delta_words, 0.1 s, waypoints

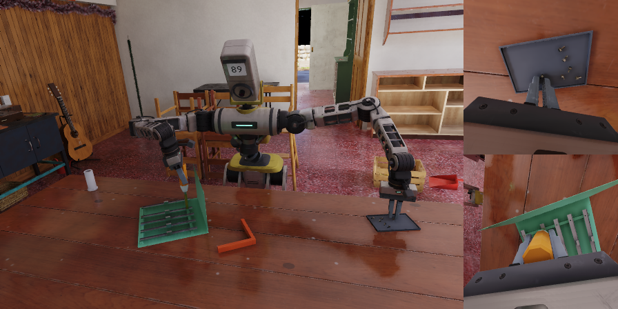R -221 509 1053, 26 96 3, 15 -1 -99, 33. L 554 638 920, 0 100 0, -93 0 37, 9. Base. Camera 1417, -2 37 93, 100 6 0

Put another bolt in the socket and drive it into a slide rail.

R right 0 tipaway 0 close 10 L right 1 down 9 cw 1 open 1 B500500500
